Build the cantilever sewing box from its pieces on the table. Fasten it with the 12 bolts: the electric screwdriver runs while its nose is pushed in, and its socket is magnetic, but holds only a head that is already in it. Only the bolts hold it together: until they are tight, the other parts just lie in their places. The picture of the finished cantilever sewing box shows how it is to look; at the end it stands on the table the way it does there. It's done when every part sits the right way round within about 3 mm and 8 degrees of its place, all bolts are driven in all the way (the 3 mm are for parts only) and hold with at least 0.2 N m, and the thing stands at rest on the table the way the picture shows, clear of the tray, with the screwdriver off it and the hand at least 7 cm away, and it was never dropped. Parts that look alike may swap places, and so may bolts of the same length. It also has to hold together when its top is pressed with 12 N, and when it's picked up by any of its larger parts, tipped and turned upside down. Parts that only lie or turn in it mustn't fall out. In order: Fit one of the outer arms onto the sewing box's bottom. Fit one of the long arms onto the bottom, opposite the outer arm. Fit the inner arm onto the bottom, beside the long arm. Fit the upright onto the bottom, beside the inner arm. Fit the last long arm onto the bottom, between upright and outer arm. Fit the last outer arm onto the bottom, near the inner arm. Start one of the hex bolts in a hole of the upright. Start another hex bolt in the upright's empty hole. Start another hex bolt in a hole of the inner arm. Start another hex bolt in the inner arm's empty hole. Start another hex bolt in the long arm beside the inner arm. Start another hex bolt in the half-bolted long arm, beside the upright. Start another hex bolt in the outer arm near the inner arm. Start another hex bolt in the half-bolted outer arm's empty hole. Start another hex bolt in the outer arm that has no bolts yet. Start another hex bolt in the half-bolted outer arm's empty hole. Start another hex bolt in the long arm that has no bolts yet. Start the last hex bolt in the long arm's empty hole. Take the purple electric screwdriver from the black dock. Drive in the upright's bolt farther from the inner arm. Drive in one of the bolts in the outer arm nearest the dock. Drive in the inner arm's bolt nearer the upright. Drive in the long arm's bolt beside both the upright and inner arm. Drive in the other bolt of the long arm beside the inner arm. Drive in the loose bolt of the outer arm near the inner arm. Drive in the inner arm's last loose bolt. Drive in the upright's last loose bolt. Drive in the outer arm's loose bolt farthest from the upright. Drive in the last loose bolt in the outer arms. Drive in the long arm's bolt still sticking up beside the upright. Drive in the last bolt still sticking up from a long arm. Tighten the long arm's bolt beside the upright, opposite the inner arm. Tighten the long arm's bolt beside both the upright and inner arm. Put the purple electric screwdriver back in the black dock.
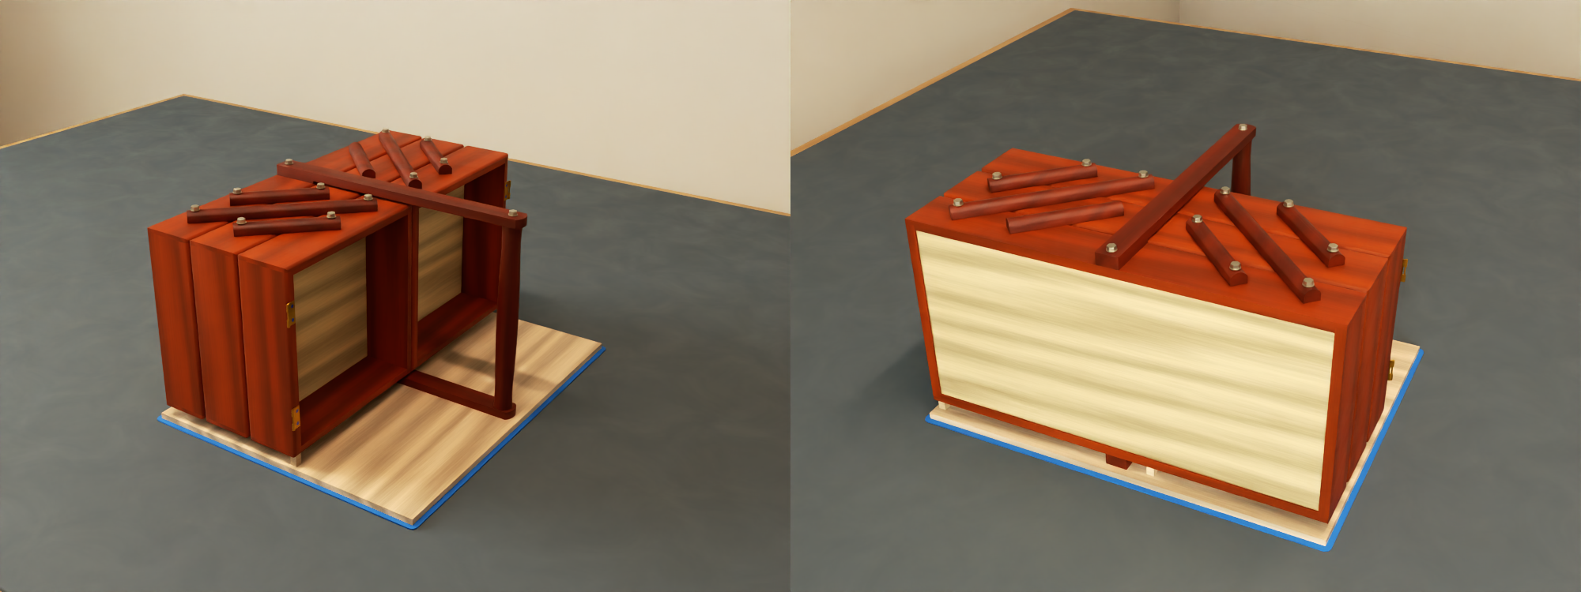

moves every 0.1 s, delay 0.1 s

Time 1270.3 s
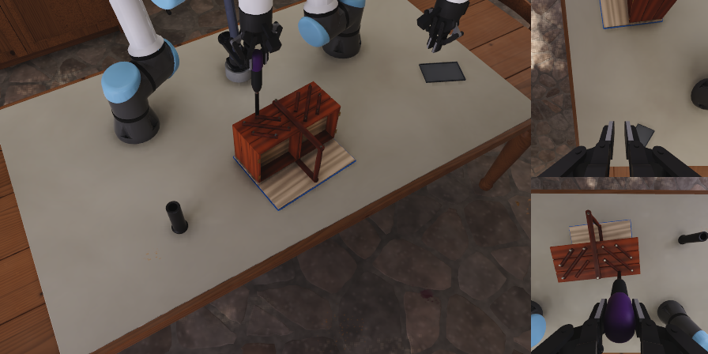C557 R494685460500600500413500450035 L619702495500600501451500587014

hold
hold
R500503500
hold
R500503500
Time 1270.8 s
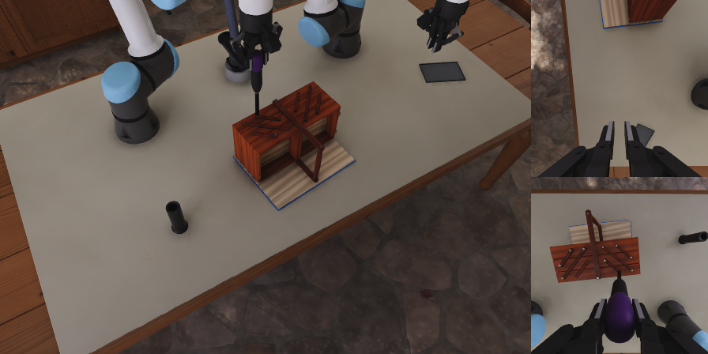C557 R494685460500600500413500450035 L619702495500600501451500587014

R500504500
hold
hold
hold
hold
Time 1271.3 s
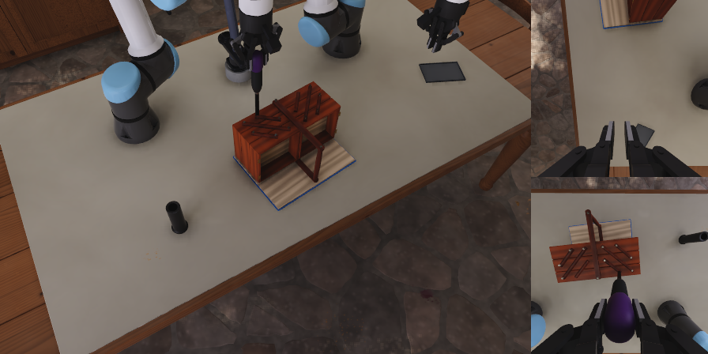C557 R494685460500600500413500450035 L619702495500600501451500587014

hold
R500504500
hold
hold
hold
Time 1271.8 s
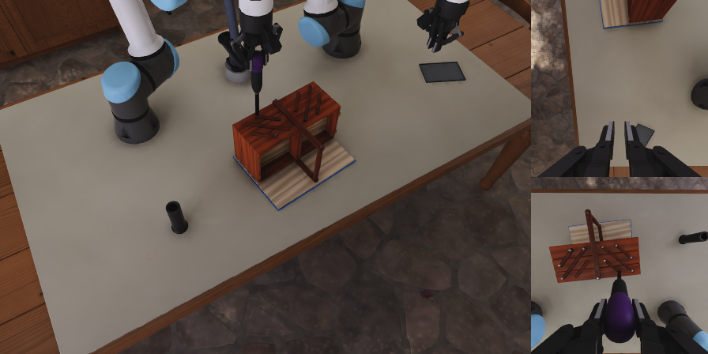C557 R494686460500600500413500450035 L619702495500600501451500587014

hold
R500504500
hold
hold
hold
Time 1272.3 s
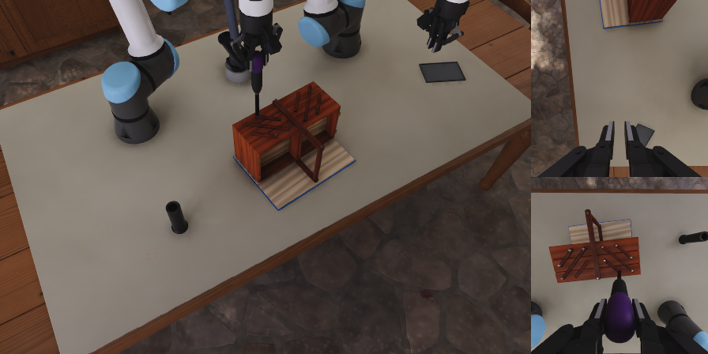C557 R494686460500600500413500450035 L619702495500600501451500587014

hold
R500504500
hold
hold
hold
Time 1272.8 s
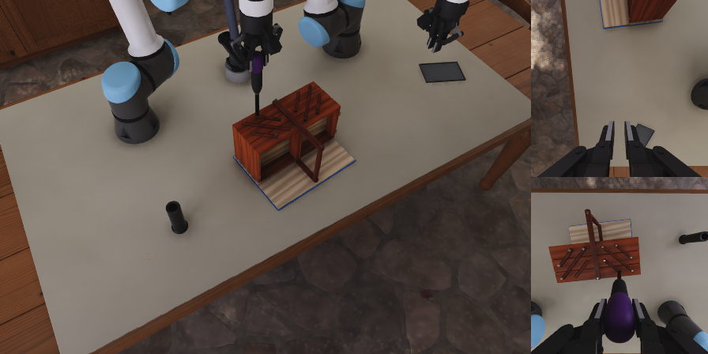C557 R494686460500600500413499450035 L619702495500600501451500587014

hold
hold
R500504500
hold
hold
